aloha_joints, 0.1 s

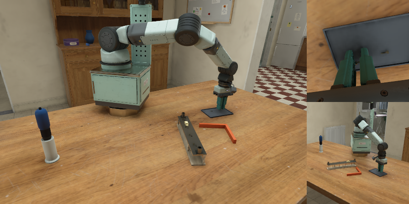R joints -76 77 47 76 -62 53 -75, -116 533 30, 0 0 -100, 54 -84 0, 13. Camera 911 387 472, -89 -21 -40, -24 97 2
[-1.324, 1.352, 0.812, 1.334, -1.090, 0.922, -1.305, 0.14]

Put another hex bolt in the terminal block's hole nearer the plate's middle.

[-1.327, 1.366, 0.804, 1.326, -1.095, 0.913, -1.306, 0.00]
